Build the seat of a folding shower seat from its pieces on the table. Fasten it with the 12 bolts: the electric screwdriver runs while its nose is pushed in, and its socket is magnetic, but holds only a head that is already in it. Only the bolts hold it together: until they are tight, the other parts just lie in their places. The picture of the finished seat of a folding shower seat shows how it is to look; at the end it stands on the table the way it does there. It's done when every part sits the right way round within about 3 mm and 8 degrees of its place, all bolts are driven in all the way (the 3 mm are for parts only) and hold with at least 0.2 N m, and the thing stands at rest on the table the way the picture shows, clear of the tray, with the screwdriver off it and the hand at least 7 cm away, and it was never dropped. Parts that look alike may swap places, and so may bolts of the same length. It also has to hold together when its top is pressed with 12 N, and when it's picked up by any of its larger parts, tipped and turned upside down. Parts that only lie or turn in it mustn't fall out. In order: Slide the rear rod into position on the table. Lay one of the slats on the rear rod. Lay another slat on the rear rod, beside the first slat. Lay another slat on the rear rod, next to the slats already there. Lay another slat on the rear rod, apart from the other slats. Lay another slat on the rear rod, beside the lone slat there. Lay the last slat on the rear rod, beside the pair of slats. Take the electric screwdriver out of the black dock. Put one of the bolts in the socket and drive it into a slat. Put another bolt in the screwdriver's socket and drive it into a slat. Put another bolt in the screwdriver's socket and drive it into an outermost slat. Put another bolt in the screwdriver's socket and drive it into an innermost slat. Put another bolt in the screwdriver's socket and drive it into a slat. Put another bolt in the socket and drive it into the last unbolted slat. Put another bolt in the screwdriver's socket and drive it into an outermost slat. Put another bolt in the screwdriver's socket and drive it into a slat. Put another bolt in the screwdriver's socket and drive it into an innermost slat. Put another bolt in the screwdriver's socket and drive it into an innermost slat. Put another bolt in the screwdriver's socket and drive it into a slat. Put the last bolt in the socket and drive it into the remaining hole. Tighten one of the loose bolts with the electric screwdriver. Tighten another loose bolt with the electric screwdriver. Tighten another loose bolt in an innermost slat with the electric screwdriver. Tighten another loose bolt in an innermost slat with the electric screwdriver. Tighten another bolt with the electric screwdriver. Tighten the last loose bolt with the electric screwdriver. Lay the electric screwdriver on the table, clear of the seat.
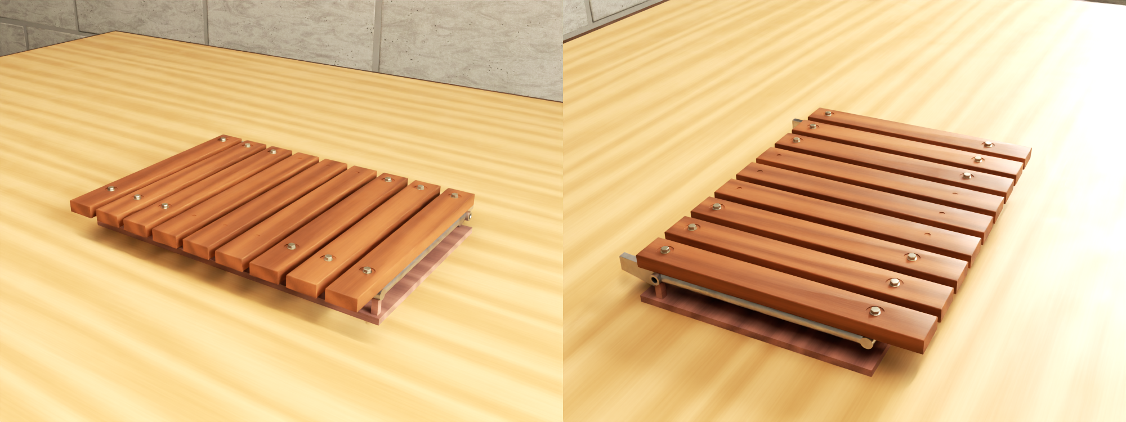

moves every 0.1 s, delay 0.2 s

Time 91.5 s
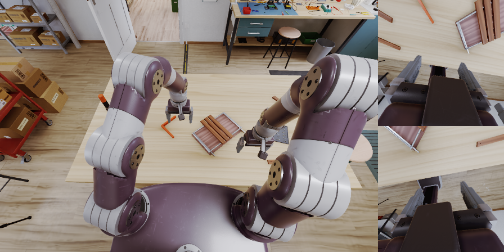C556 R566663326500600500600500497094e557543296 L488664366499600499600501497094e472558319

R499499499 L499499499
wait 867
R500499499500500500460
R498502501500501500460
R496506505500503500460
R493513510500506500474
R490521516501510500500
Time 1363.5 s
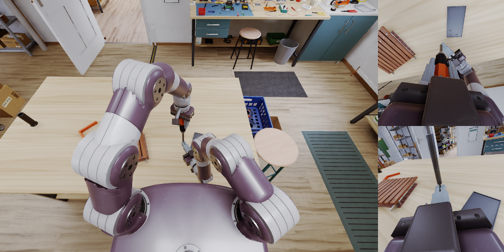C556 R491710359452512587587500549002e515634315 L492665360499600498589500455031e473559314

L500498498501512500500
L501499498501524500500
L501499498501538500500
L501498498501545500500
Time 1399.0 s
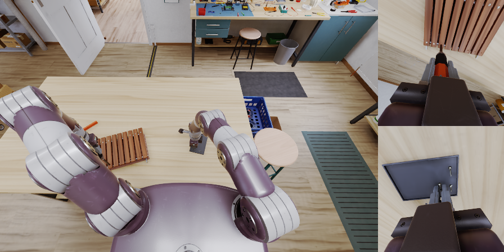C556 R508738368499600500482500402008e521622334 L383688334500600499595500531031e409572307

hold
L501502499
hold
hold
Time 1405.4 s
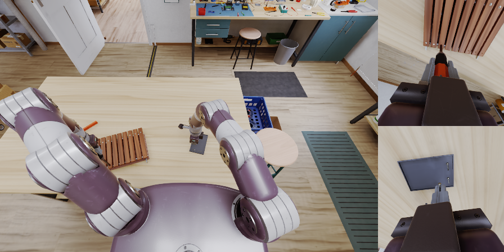C556 R508726367499600500482499402002e521608334 L382690334501600499595500531031e408573308

hold
L501500499
L501498499
L502496499
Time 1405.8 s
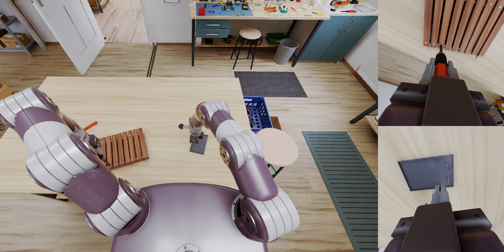C556 R508726367499600500482499402002e521608334 L382690334501600499595500531031e408573307

L502495499
L502493499
L501489499
L501485499
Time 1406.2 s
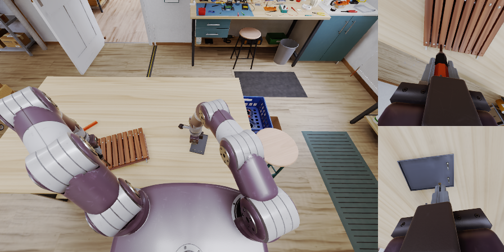C556 R509726367499600500482499402002e522608333 L383689333500600499595500531031e409572306

L501486498
L501488498
L501492498
hold
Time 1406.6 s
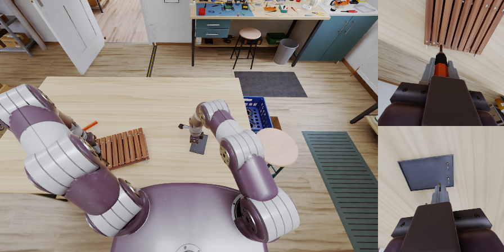C556 R509726367499600500481499402002e521608334 L383683333501600499595499531031e410568305

hold
hold
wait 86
R501497499 L501495499
R501494499 L501492499
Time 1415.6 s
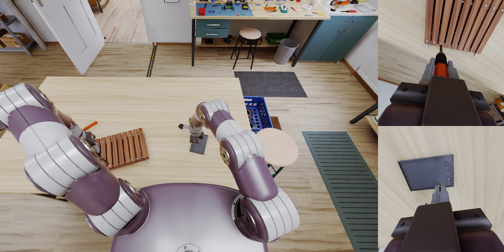C556 R509726367499600500482499402002e521608334 L383683333501600499595499531031e410568305

R501489498 L502488499
R501485498 L502485499
R501483499 L501484500
R501483499 L500483500
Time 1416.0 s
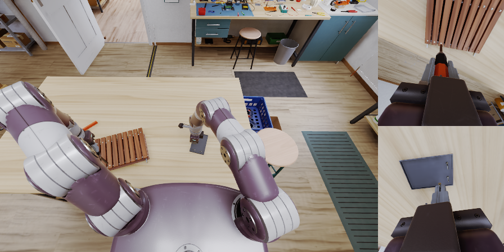C556 R509723367499600500482500402002e521606333 L383680333501600499595499531031e411566304

R500486499 L501486499
R500489499 L501490499
R501494500 L501494499
L501496499
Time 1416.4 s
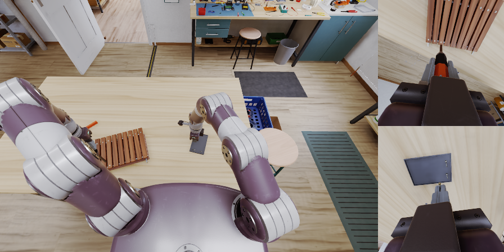C556 R508716367499600500482500402002e522600333 L383674333501600499595499531031e413562302

R501499499
hold
hold
hold
hold
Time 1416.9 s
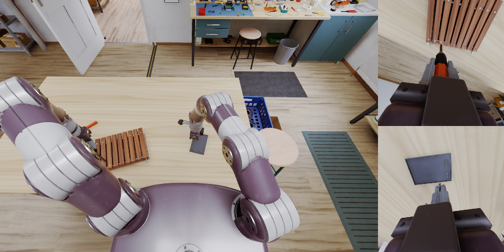C556 R508715367499600500482499402002e522598333 L383673333501600499595499531031e413562302

B498501500
B490507500
L501498498 B477515500
B468520500
B468520500
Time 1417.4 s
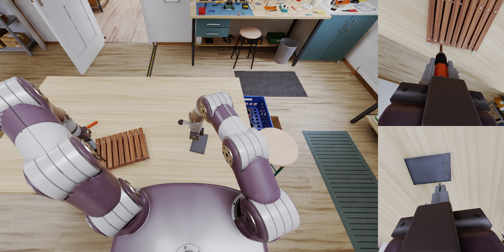C557 R507716366499600499481499402002e519598328 L382673332500600499595500531031e410562298

B476516500
B489507500
hold
hold
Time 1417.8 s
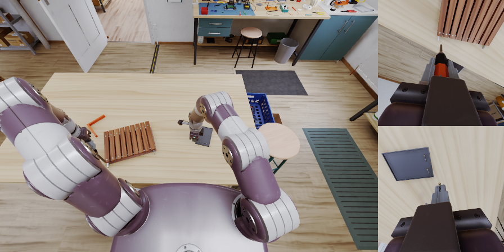C556 R509714368500600500482500402002e523598336 L383673334501600500595499531031e415562305

hold
hold
hold
hold
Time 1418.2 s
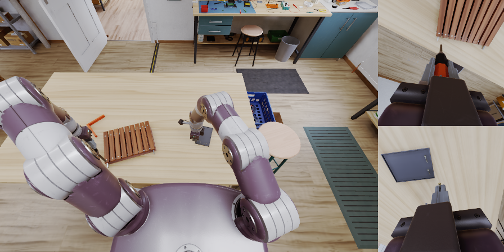C557 R508716366499600499481499402002e520598331 L382673333501600499595500531031e412562300

hold
hold
hold
hold
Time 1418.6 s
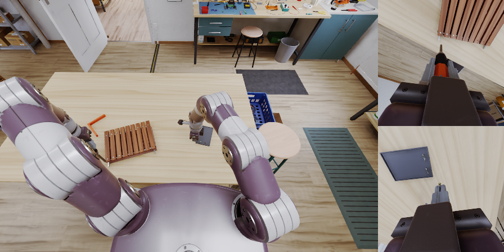C556 R509715367499600500481499402002e522599333 L383673334501600499595499531031e414562302

hold
hold
hold
hold
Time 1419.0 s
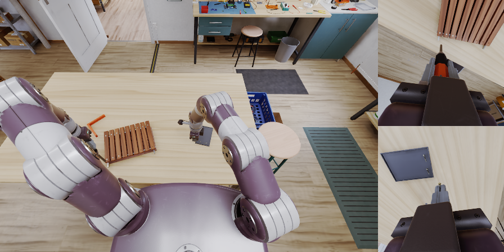C556 R508715367499600500482500402002e522598333 L383673333501600499595499531031e414562302

hold
R501500499501498500500 L505498500
R500502500503495501500 L510497500
R499505501507490502500 L518496502
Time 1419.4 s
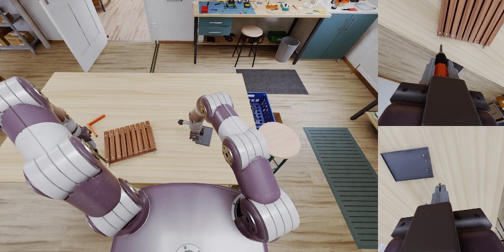C556 R508715367499600500482500402002e522598332 L383673333501600499595499531031e414562302

R498508501510485502500 L527494505
R496509503514481503500 L536493508
R494509503517477503500 L542492511
R494506503518475501500 L545493511
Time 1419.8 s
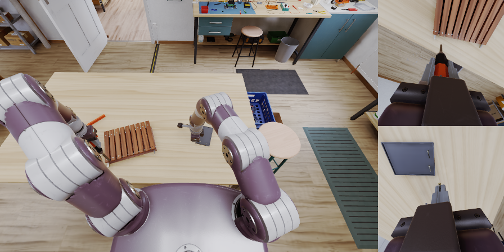C556 R507719368496599511500511401002e521599332 L392672336500600499595500531031e421559303

R495501503519475499500 L546494510
R494499503521475498500 L547494510
R494500501521475497500 L546494510
R494500499521476496500 L546493510
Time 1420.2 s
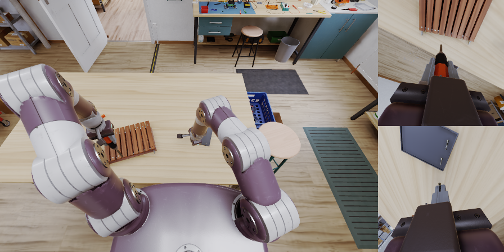C556 R504721370487593535536537415002e520602329 L412670341500600499595501531031e432555306

R494499498522478494500 L546493510
R495497497523479493500 L546494511
R495495495523479492500 L547495511
R495494493523480491500 L547494512
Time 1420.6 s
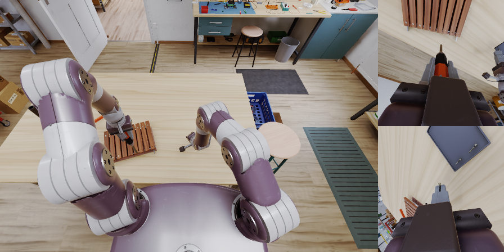C556 R501721370477579557566556449002e519608327 L431668345499600499595501531031e443553307

R494493492524481490500 L546493513
R495492490525482489500 L546493512
R496492488525484488500 L546494512
R496491486526485488500 L544495511500504499500
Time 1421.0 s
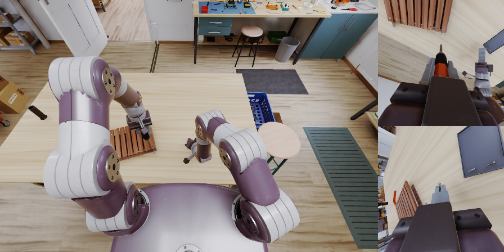C556 R499719368469562572582555487002e517614325 L449666350499600499595501531031e451553309

R495491484527486488500 L542494511500509499500
R495490481526488487500 L539494511501515499500
R495488480526489487500 L536495510501522499500
R494488483523491489500 L534495509500527500500
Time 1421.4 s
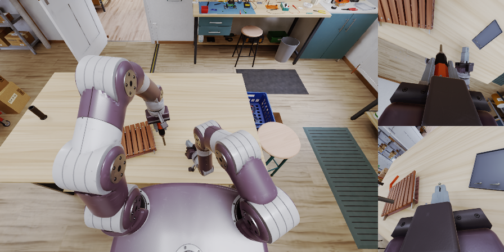C556 R496715362459536584590531530002e516627319 L470664356499600498598501522031e463555311

R493490489519493492500 L533495509500530500500
R493494498513495495500 L530495508500529499500
R493497504508497497500 L526496506500526499500
R493499506504499498500 L520496504501520500500
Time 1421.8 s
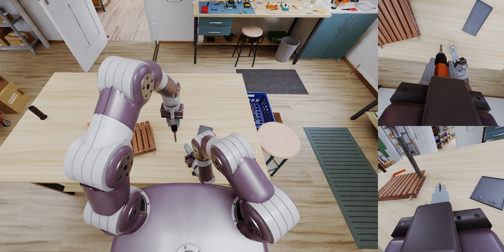C556 R493710356453516587588504547002e515634316 L485663361499600499598501480031e470558314

R495500505 L513496502501513500500
R497499503 L507496500500507499500
R499499501
L500498499500500500500
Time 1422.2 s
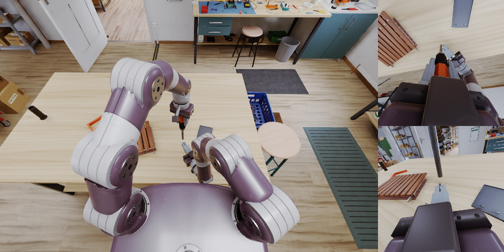C556 R491710359452512587587500549002e514635316 L492662362499600499589500455031e473559314

hold
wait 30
L500499498
L500500497
L499500495
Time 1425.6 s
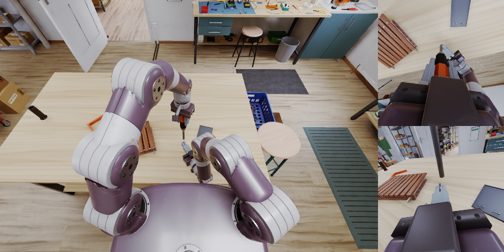C556 R491710359452512587587500549002e515635316 L492662363500600499589500454031e473559314

L499501494
L499501493
L499501494
L500501496
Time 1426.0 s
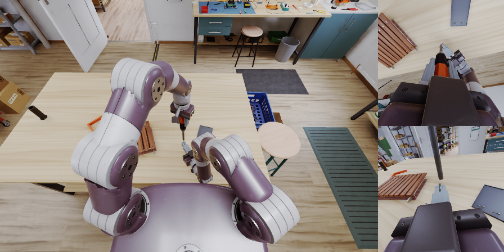C556 R491710359452512587587500549002e515635316 L492663361499600499589500454031e473558313

L500501497
L501501498
L501501499
L501501500
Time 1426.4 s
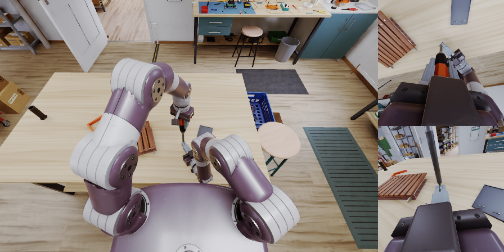C556 R491710359452512587587500549002e515635316 L492664360499600499589500454031e473559313

L500498499
hold
hold
hold
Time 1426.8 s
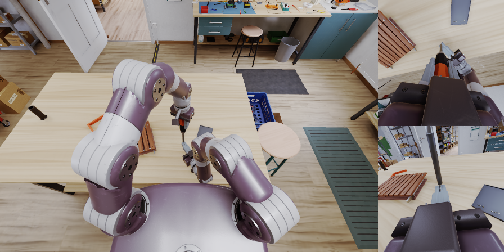C556 R491710359452512587587500549002e514635316 L492665360499600499589500454031e473559313

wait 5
L499498499
L498499499
hold
L499498498
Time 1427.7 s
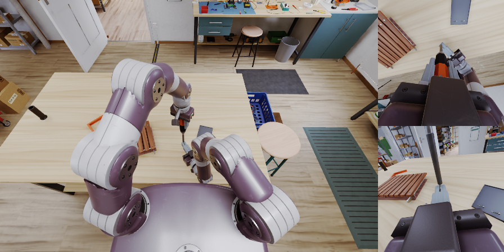C556 R491710359452512587587500549002e514635316 L492665360500600499589500454031e473559313

L500498497
L501498498
L502499499
L502499500
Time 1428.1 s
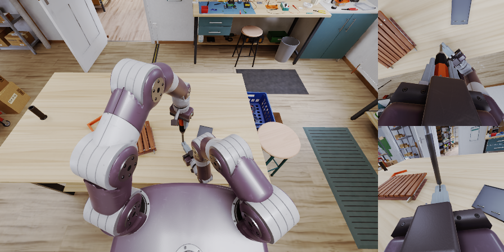C556 R491710359452512587587500549002e515635316 L491665360500600499589500454031e473559313

hold
L500498500
hold
L499499500
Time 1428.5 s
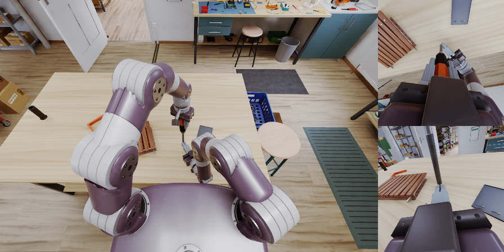C556 R491710359452512587587500549002e514635316 L492665360499600499589500454031e473559314

L499499499500504500500
L500499498501511500500
L501499497501523500500
L501498498500537500500
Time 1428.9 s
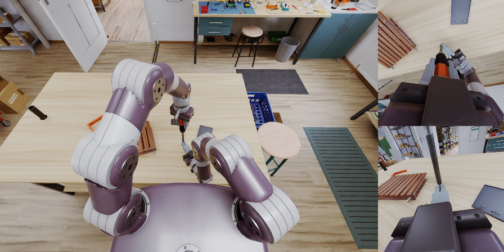C556 R491710359452512587587500549002e515635316 L491665360499600498588500452031e473559314

L501498498500545500500
L501499498500547500500
L501499498500547500500
L501499498500547500500
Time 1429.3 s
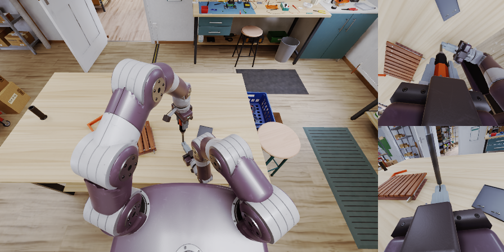C556 R491710359452512587587500549002e514635316 L492665360500600499553499415031e473559313

L500499498500520500500
L500499498500479500500
L500498499500455500500
L500498499500448500500
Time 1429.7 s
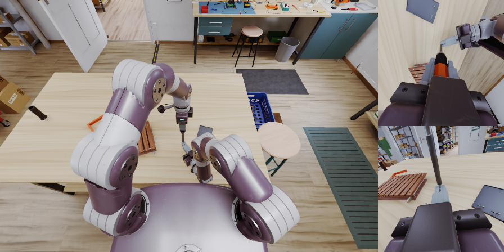C556 R491710359452512587587500549001e514635316 L492665359499600499505499400031e473559313

L500498499500447500500
L499498499499448500500
L499498499499462500500
L500498498500484500500
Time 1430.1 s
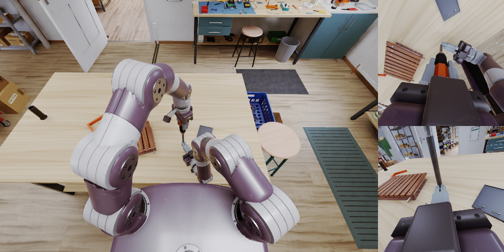C556 R491710359452512587587500549001e515635316 L492665359499600499568500427031e473559313

L500498498
L500498499499500500500
hold
hold
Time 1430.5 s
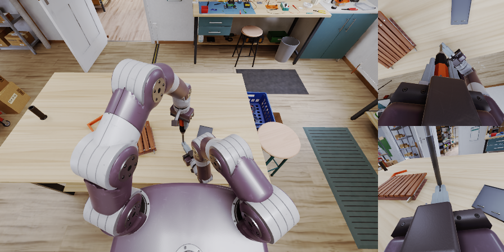C556 R491710359452512587587500549001e515635316 L492665360499600499589500454031e473559314

L500498498
hold
hold
L500498499
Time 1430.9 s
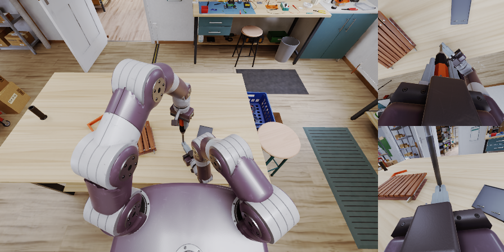C556 R491710359452512587587500549001e515635316 L492665360500600499589500454031e473559313

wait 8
L500497499
hold
L500497499500499500500
hold
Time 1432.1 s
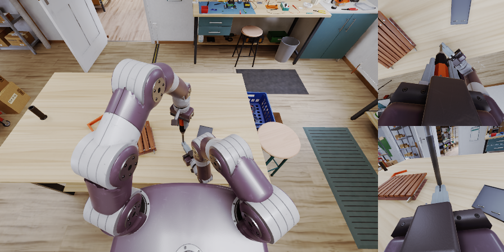C556 R491710359452512587587500549001e515635316 L492665360500600498589500454031e473559314

hold
hold
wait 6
R500500499500500500519
hold
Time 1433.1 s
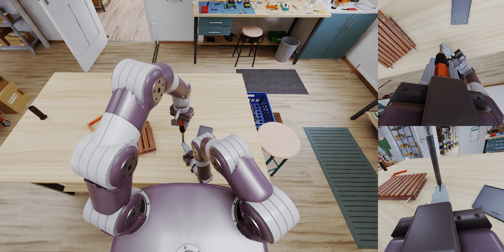C556 R491710359452512587587500549001e515635316 L491665360500600498589500455031e473559314

hold
hold
hold
hold
R501498497
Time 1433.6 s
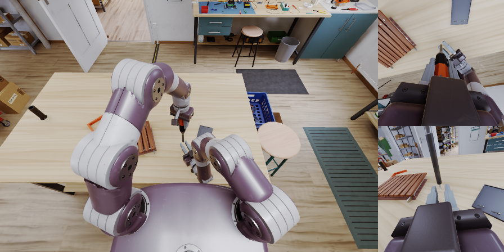C556 R491710359452512587587500549020e515635316 L491665360500600498589500455031e473559314

R503498494
R506499492499501500500
R511500492498502499500 L499496498
R515503498495503498492 L495495499501498500500
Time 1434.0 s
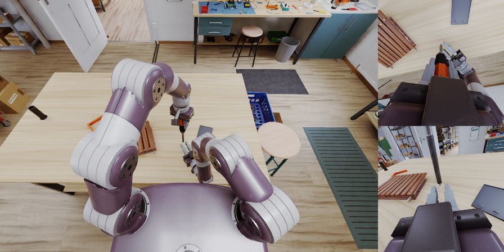C556 R492710357452513587588500548020e515635315 L491665360500600498589500455031e473559314

R519507508490506497500 L488496499500496500500
R523512518485509496500 L479499499500494500500
R525516528480510495500 L470503500500491500500
R526518532475511495500 L463506499500488501500
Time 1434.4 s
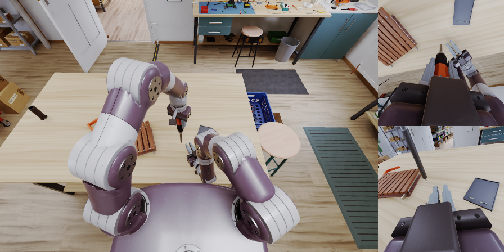C556 R499713359459524588591502542012e517632318 L487664360500600499591500458031e471558313

R526517529471512496500 L459508497500486501500
R525515525469511496500 L457509497500485501500
R524511520469511495500 L456509498500485501500
R524506515468511494500 L455509499500485500500
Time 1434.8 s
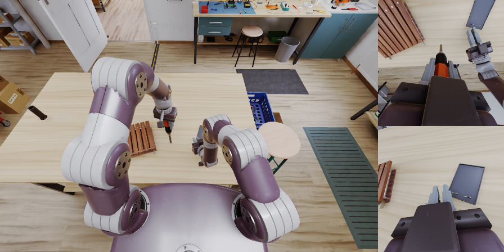C556 R511721372475559577597510524012e524619326 L471668359500600499597500477031e463558314

R523501510467511495500 L454510499500485500500
R521496506468511495500 L454511498500485501500
R519491502468510495500 L455511498500485501500
R515490499471508496500 L457511498500485501500
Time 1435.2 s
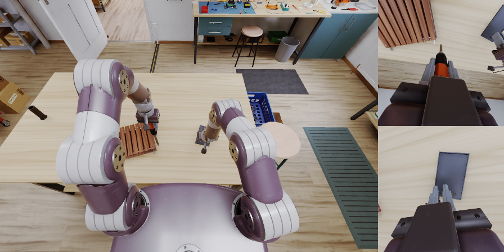C556 R522723379492592538600509500012e532604334 L448674359501600499600499502031e450561317

R513494498477507496500 L458510499500485501500
R509502497484505497500 L463509499500487501500
R504510498491502498500 L471510499500490501500
R501514498495501499500 L481508498500494501500
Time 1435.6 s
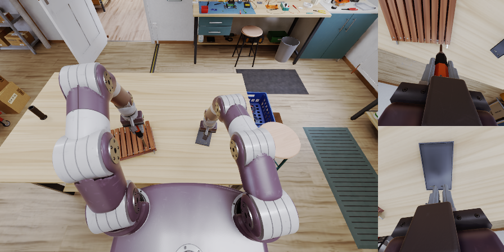C556 R527720379499600506599502488012e534604336 L432679359501600498598500522031e442564319

R501512499 L489505499501497500500
R501507499 L496502500501498500500
R501502499 L500500499
hold
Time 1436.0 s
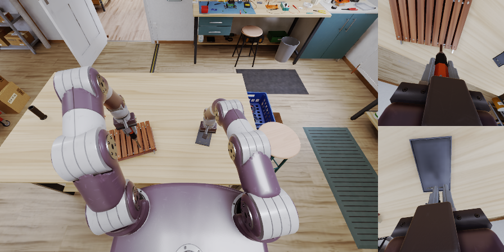C556 R528726379500600499599500486012e535613337 L424683359501600499595500531031e435568320

L501498499
hold
hold
hold
hold
